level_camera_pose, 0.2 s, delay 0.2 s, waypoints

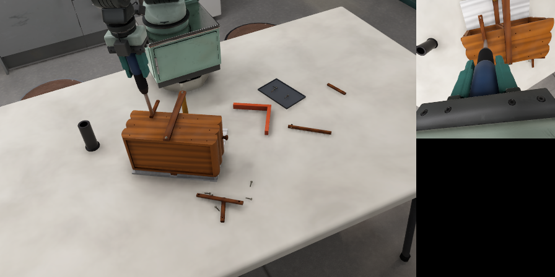R -235 604 876, 8 100 1, 98 -7 -18, 34. Camera 920, -5 70 71, 100 8 0
R441651469508600501598493482034

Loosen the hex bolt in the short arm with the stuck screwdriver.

R441653469507600503598494482000
